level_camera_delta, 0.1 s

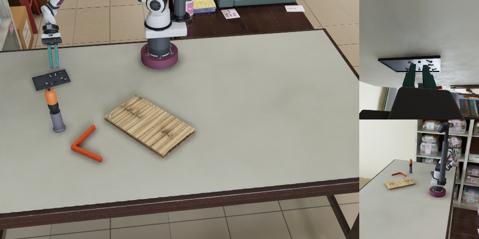R -560 1094 1560, 11 71 -70, 99 0 15, 13. Camera 1130, 0 67 74, 100 1 0

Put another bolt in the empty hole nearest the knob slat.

R500502497500499500500
